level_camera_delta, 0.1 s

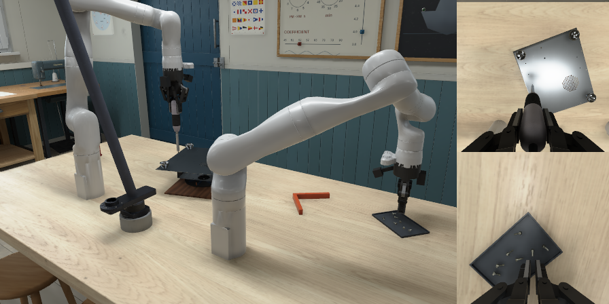R 534 548 1089, 0 100 0, 46 0 89, 7. L -210 286 1443, 0 100 0, 79 0 -61, 31. Camera 599, -1 31 95, 100 2 0

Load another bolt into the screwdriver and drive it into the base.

R499507500500500500501 L499504501500500500490
